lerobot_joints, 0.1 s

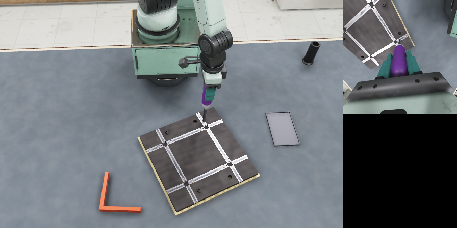R joints -23 22 7 135 -6 23 -58, 291 129 198, 0 0 -100, -100 -4 0, 34. Camera 1001 -31 1071, -58 3 -81, 5 100 0
{"j1.pos": -22.9, "j2.pos": 22.1, "j3.pos": 6.5, "j4.pos": 135.2, "j5.pos": -6.2, "j6.pos": 22.9, "j7.pos": -57.6, "grip.pos": 36}

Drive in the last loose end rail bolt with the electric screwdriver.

{"j1.pos": -23.2, "j2.pos": 22.8, "j3.pos": 6.2, "j4.pos": 135.3, "j5.pos": -6.5, "j6.pos": 22.1, "j7.pos": -57.2, "grip.pos": 26}
